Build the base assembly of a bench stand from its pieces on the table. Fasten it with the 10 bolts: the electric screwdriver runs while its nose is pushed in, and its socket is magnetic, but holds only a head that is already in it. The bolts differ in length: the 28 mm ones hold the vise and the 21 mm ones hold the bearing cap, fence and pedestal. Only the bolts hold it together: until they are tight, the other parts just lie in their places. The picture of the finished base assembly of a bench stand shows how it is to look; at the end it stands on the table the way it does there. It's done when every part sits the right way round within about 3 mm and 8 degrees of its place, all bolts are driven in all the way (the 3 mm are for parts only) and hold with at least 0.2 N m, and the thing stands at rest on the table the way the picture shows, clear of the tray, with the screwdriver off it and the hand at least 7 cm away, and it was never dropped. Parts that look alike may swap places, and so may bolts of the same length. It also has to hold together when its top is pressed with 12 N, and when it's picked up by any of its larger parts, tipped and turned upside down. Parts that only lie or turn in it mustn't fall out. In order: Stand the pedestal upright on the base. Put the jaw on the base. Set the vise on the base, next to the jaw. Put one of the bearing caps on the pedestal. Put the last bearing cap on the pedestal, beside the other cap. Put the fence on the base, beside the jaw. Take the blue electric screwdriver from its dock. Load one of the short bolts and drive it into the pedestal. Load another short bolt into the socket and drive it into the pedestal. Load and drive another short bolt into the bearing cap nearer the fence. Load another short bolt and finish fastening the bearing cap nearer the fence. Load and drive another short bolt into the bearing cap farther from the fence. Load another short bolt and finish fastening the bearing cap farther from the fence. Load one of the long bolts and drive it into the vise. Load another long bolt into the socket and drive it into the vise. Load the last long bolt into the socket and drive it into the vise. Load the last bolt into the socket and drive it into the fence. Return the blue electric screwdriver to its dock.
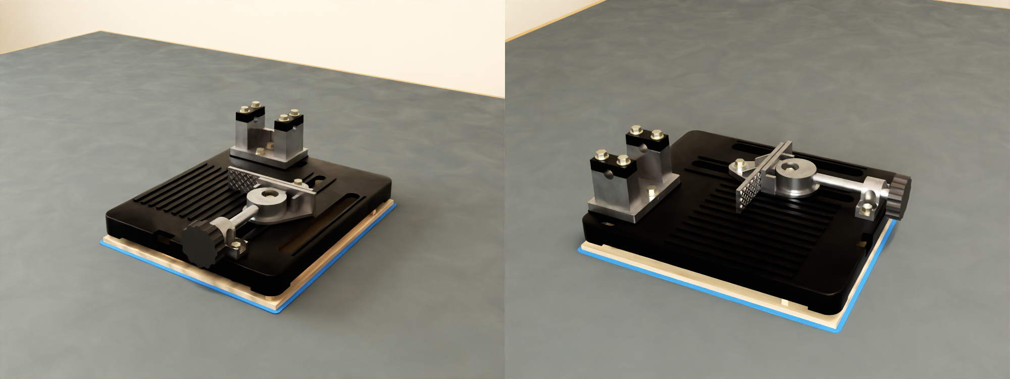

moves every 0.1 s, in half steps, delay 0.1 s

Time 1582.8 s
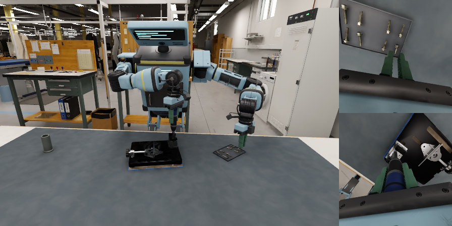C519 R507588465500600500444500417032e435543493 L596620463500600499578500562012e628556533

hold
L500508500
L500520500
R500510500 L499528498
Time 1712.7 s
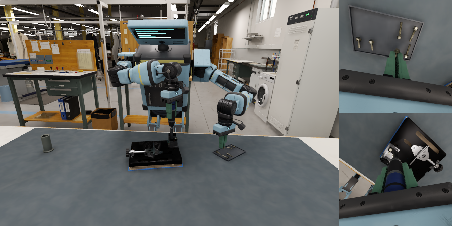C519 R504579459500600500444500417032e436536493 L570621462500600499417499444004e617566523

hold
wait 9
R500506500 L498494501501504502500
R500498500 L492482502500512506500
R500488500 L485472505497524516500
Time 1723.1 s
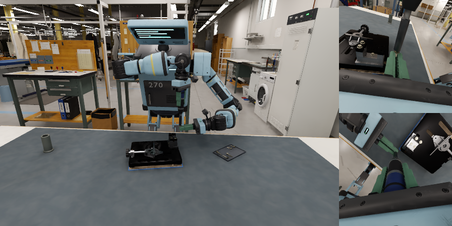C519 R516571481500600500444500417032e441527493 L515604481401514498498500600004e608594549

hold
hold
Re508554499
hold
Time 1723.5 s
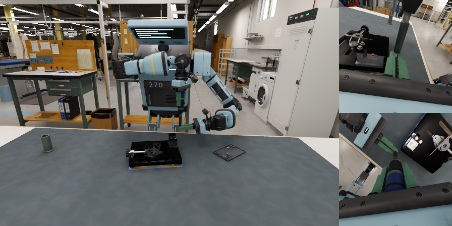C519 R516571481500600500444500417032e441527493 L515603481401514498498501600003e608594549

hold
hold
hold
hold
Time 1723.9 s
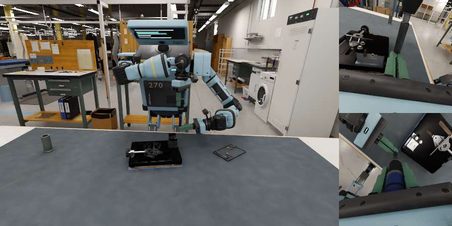C519 R516571481500600500444500417032e442534493 L515603481401514498498500600003e608594549

hold
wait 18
L500500500500500500514
L500500500500500500510
hold
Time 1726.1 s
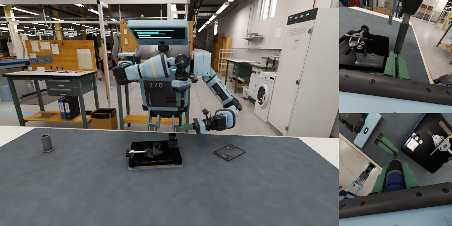C519 R516571481500600500444500417032e442534493 L515603481401514498498500600011e608594549

L501500502
R500496500 L507500502
R500488500e498486501 L521496502
R496480495e496472499 L535490499507500496500
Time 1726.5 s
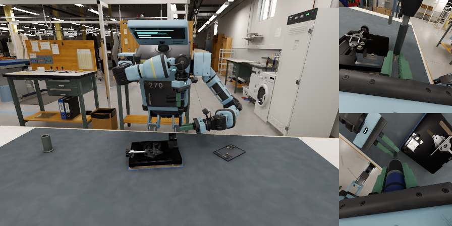C519 R516571481500600500444500417032e442534493 L516603482401514498498500600013e608594549

R487470485e487458500 L541478497525496486500
R476474472e477454499 L541474495541490476500
R463486457e468466498 L541478491547486470500
R461508456 L543492490550484467500
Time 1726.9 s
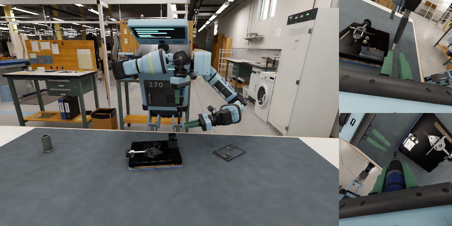C519 R513566478500600500444500417032e439526493 L524599481403524497493484599013e617585548

R476520472 L547496489552480467500
R493524490 L551504490552476467500
R500514500 L554506491550474467500
L554508491546470466500
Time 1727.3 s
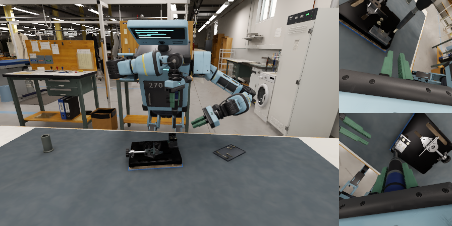C519 R508570472500600500444500417032e435527492 L534598479412548497472453584013e625570544

L553512489544466467500
L553514489544464467500
L556514491542462466500
L558516490537460465500
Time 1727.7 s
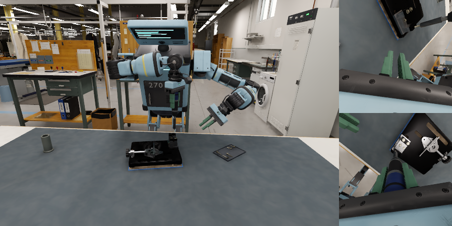C519 R508571472500600500444500417032e435528492 L545601477427568497441440554013e629561541

L558518490535456466500
L556520491533454466500
L556520491530452467500
L555522489525452467500
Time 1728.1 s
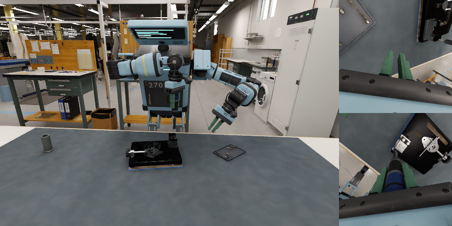C519 R508571472500600500444500417032e435528492 L558604474448585498416448515013e630557539

L555524489523450466500
L553526489521448466500
L553528489516448465500
L551532490512448467500
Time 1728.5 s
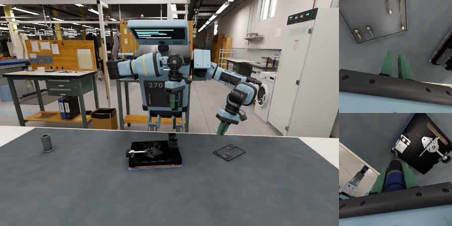C519 R508571472500600500444500417032e435528492 L569609472471596498408471474013e629557537

L546536492509450468500
L536538495505456471500
L524534497503468478500
L515526500502480487500
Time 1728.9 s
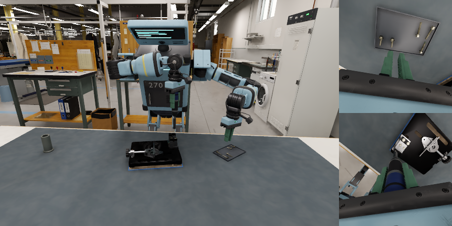C519 R508571472500600500444500417032e435528492 L579617470494600499420495440013e626559534

L506514500
hold
L500500500500500500500
hold
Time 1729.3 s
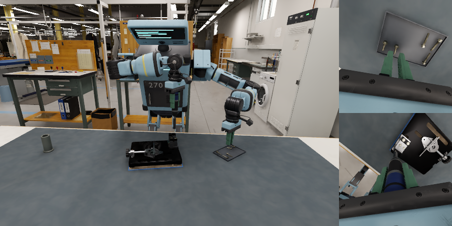C519 R508571472500600500444500417032e435528492 L581621470500600500426500433013e625561533

hold
hold
hold
hold
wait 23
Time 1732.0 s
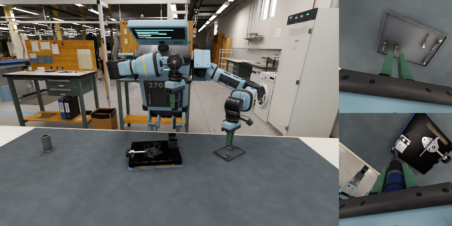C519 R508571472500600500444500417032e435528492 L581621470500600500426500433013e625561533

hold
hold
hold
hold
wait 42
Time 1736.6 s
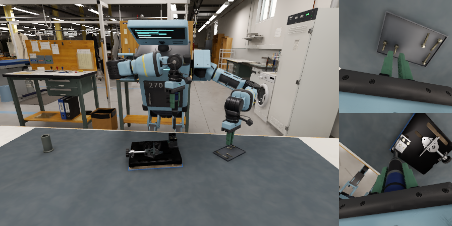C519 R508571472500600500444500417032e435528492 L581621470500600500426500433013e625561533

hold
hold
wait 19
R500500500
R500502500
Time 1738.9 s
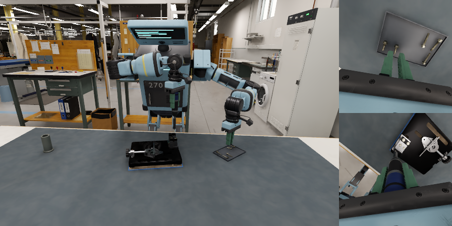C519 R508571472500600500444500417032e435528492 L581621470500600500426500433013e625561533

R500504500
R500506500
R498506501
R498504501
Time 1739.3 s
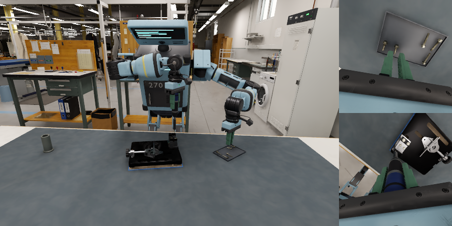C519 R508572472500600500444500417032e434528492 L581621470500600500426500433013e625561533

R500502500
R502502499
R500504500
R500506500
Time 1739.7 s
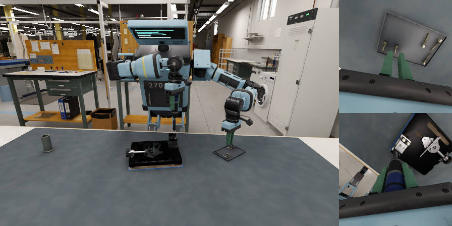C519 R508573472500600500444500417032e434529492 L581621470500600500426500433013e625561533

R500504500
R500504500
R500504500
R500504500
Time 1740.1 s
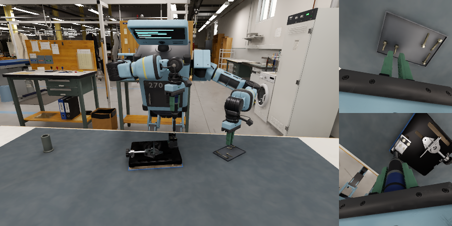C519 R508574472500600500444500417032e434530492 L581621470500600500426500433013e625561533

R500504500
R500504500
R501504502
R501502502
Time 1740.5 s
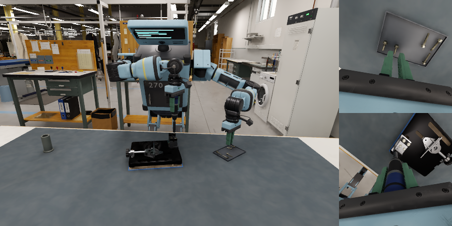C519 R508576472500600500444500417032e434530492 L581621470500600500426500433013e625561533

R500502500
R500504500
R500504500
R500498500
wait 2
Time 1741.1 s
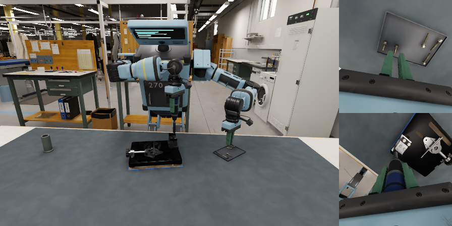C519 R508576472500600500444500417032e434531492 L581621470500600500426500433013e625561533

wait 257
R500504500
R500514500
R500520500
R500516500
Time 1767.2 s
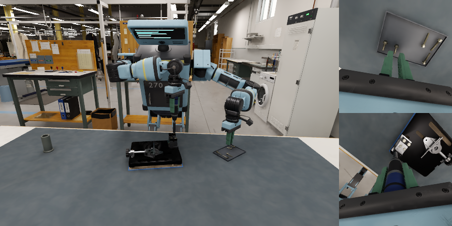C519 R508577472500600500444500417032e434531492 L581620470500600500426500433013e625561533

hold
hold
hold
hold
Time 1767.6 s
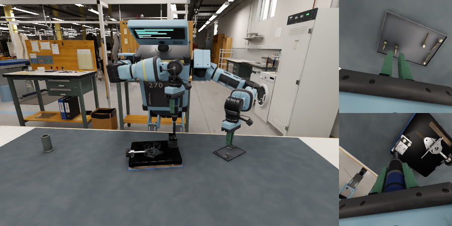C519 R508577472500600500444500417032e434532492 L581621470500600500426500433013e625561533

hold
hold
Re504538501
hold
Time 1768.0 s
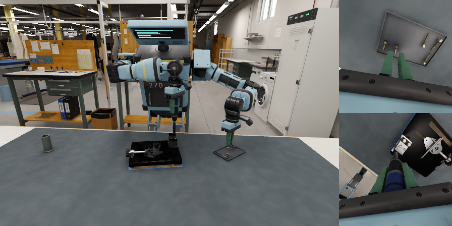C519 R508578472500600500444500417032e434532492 L581621470500600500426500433013e625561533

hold
hold
hold
hold
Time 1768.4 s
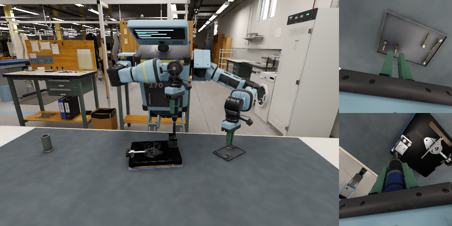C519 R508578472500600500444500417032e435536492 L581621470500600500426500433013e625561533

hold
L500510500
L500522500500498500500
L500528500
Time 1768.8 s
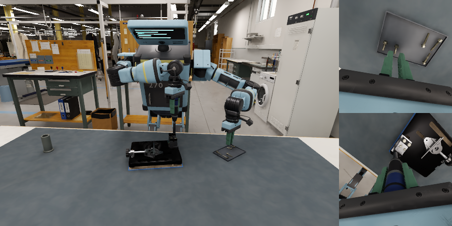C519 R508578472500600500444500417032e435536492 L581621470500600499426500433013e625561533

L500528500
R500510500 L500520500
L500512500
L499506498
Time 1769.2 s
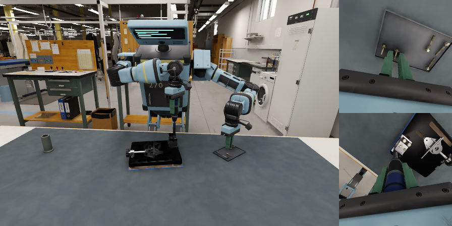C519 R508578472500600500444500417032e435536492 L581627470500600500426500432013e625563533

L499504498500500500487
R500510500
L500502500
hold
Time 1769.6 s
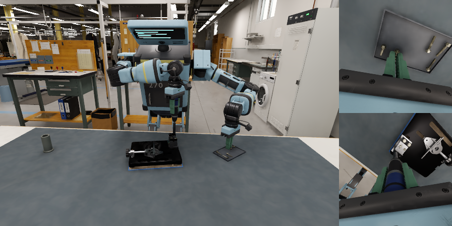C519 R508578472500600500444500417032e435536492 L581627470500600500426500432004e624564533

hold
R499510498 L500492500
L500480500
R500510500 L501472497
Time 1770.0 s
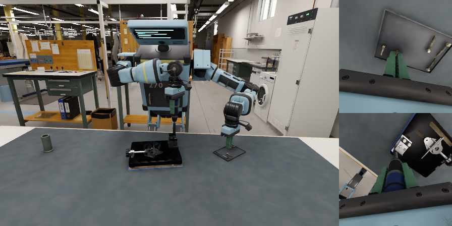C519 R508578472500600500444500417032e435536492 L581627470500600500426500432004e625564533

L502472499
L502482499
L500492500
hold
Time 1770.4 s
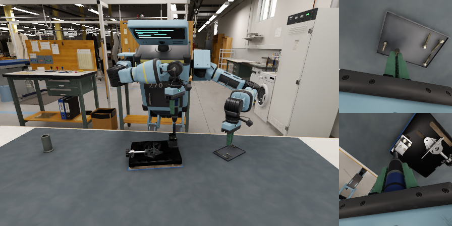C519 R508578472500600500444500417032e435536492 L581622470500600499426500432004e625562533

R500510500 L499500498
Le494522506
hold
hold
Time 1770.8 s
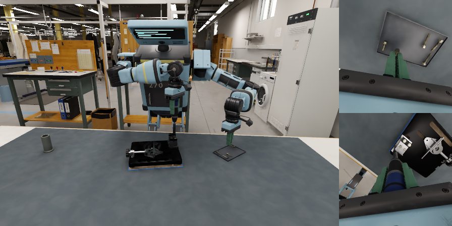C519 R508579472500600500444500417032e435536492 L581621470500600499426500432004e625563534

R500510500
hold
hold
hold
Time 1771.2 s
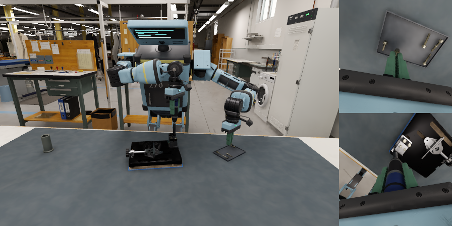C519 R508579472500600500444500417032e435536492 L581621470500600500426500432004e624564534

R500510500
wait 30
R500510500
hold
hold
hold
hold
hold
hold
hold
hold
hold
hold
hold
hold
hold
hold
hold
hold
hold
R500508500 L498496501501502502500
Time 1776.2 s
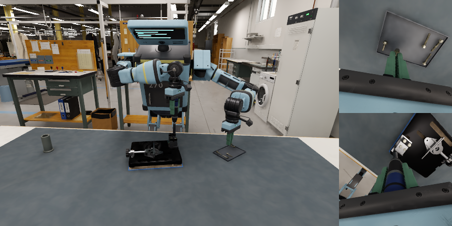C519 R508579472500600500444500417032e435536492 L581621470500600500426500432004e624564534

R500500500 L492484501498510507500
R500490500 L482472502498524513500
R500482500 L468468504497538524500
R503468501 L458468507493548532500
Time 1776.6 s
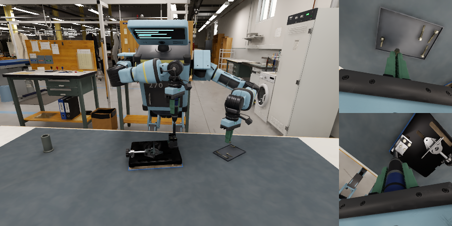C519 R508578472500600500444500417032e435536492 L578617470493600499419494442004e625563534

R509448508e509458501 L451474509488554533500
R521440519e518440503 L447478511484556535500
R538446532 L445482511482554535500
R546466538e536458507 L443484512480554536500
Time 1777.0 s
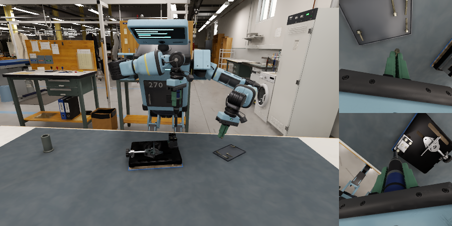C519 R511567475500600500444500417032e437528493 L567612472468595498407468480004e627560537

R536492528e525466507 L442484510474552536500
R519510515 L440486511469552535500
R506510506 L440488509467550536500
R501502502 L440490509465546536500
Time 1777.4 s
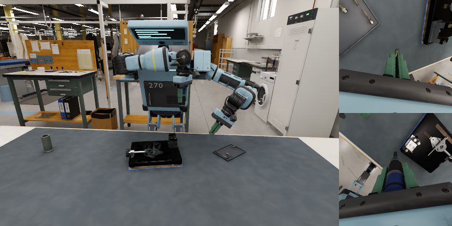C519 R518566480500600500444500417032e443522494 L555608475444583497419446524004e628562540

L440492511461542536500
L439492513458542534500
L439490513456540533500
L440490511452536534500
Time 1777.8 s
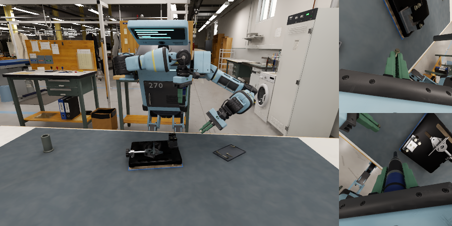C519 R518566480500600500444500417032e443523494 L542606477424565498449442563004e626568543

L440492511450532535500
L440492511448528535500
L442492510446526534500
L442492510446522534500
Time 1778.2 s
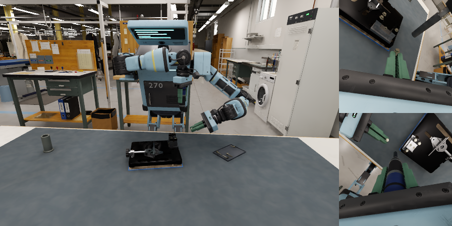C519 R518566480500600500444500417032e443523494 L529605479409542497479462590004e621579546

L444494508448518533500
L449496506452514528500
L459498505464508520500
L472498503477504514500
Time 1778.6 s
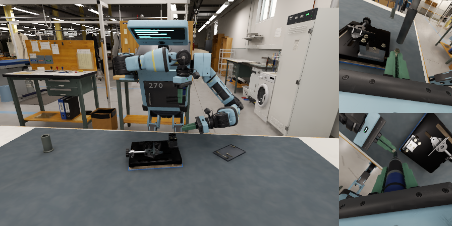C519 R518566480500600500444500417032e443523494 L518603481402519497496494600004e610593549

L486500502490502507500
hold
hold
hold
hold
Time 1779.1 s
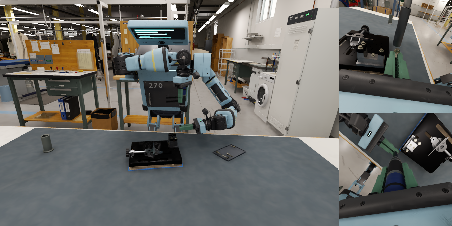C519 R518566480500600500444500417032e443523494 L515603481401515497498501600004e606597550

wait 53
R498502501
R495506504
R491510505
R492510507 L500498500
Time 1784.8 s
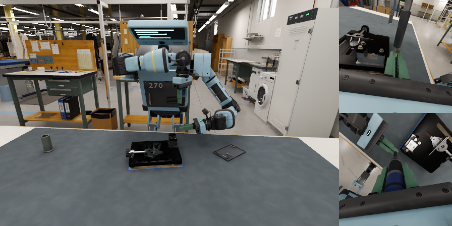C519 R517567481500600500444500417032e442523494 L515603481401515497498501600004e606597550

R495508504
R498506501
R498504501
R498506501
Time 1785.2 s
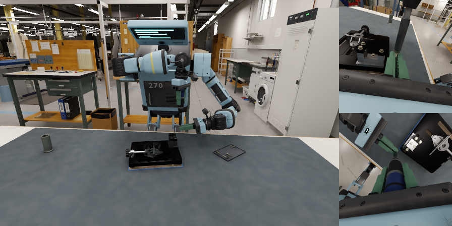C519 R516569481500600500444500417032e440524493 L515603481401515497498501600004e606596550

R500508500
R500510500 L500498500498500501500
R500512500
hold
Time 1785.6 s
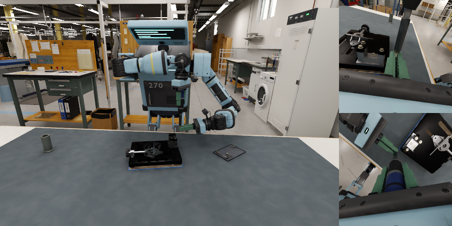C519 R516570481500600500444500417032e440525493 L515604481401516497498502600004e606596550

hold
hold
hold
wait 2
Re510560499
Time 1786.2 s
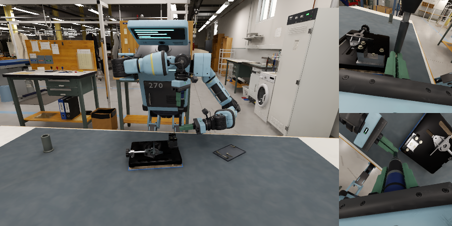C519 R516571481500600500444500417032e440525493 L515604481401515497498502600003e606596550

hold
hold
hold
hold
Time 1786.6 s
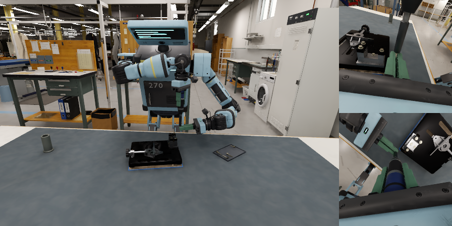C519 R516571481500600500444500417032e441533493 L515604481401515497498502600003e606596550

hold
hold
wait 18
L500498500500500500514
L500498500500500500510
